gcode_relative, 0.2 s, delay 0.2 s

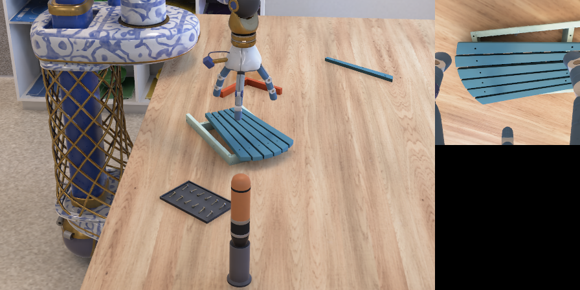R 393 -518 135, 0 0 -100, 9 100 0, 142, tips 0 -82 146, 71 41 147, -71 41 147. Base. Camera 457 -2146 903, -7 87 -48, 100 8 0

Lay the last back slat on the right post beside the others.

M100 (base) 32.2 -27.2 0.0
